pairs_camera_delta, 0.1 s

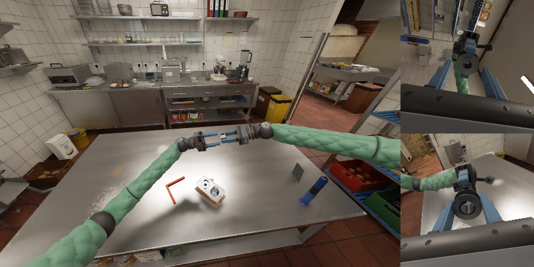R 125 22 712, -94 18 29, 13 -57 81, 48. L 89 29 723, 94 -18 -28, -30 -80 -52, 58. Camera 1533, 0 -81 -58

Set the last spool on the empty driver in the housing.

R: position x=+0 y=+0 z=+0 grip=-10 | L: position x=+12 y=-3 z=-3 rotation rx=+0.0 ry=+0.0 rz=+0.0
